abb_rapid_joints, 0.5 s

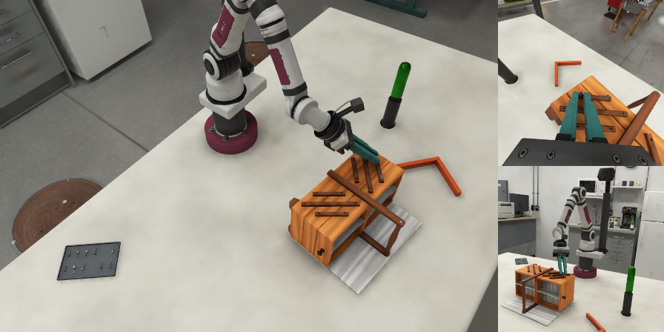R joints 13 22 127 88 41 30, 452 41 175, 61 44 -66, 61 -79 3, 10. Camera 645 -603 921, -44 45 -78, 77 64 -6
MoveAbsJ [12.5,21.9,126.7,88.3,40.7,30.0], vmax, fine, tool0;
g_MoveTo 10.0;

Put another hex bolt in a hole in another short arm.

MoveAbsJ [17.8,18.2,125.0,83.3,39.5,25.4], vmax, fine, tool0;
